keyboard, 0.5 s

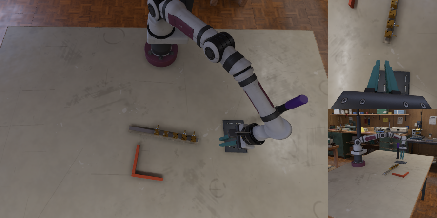R 245 697 82, -32 95 -4, 7 7 100, 13. Camera 781, 1 95 30, 100 -1 0

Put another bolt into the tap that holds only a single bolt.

> d48 f42 s9 e7 l21
